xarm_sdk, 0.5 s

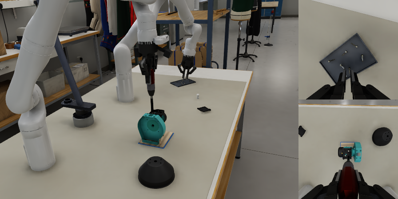R 388 -2 281, 0 0 -100, 2 -100 0, 30. L 313 691 57, -16 -5 -99, 94 31 -16, 10. Camera 821 -890 605, -41 82 -39, 90 42 -6
right.set_servo_cartesian([388.1, -2.5, 280.6, -179.9, -0.2, 1.2])
right.set_gripper_position(298)
left.set_servo_cartesian([313.1, 691.0, 57.0, -170.5, 0.1, 108.1])
left.set_gripper_position(100)

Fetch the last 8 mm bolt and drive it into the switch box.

right.set_servo_cartesian([389.4, -2.9, 278.3, -179.9, -0.2, 1.2])
right.set_gripper_position(2)
left.set_servo_cartesian([313.6, 690.8, 57.4, -170.6, 0.1, 108.0])
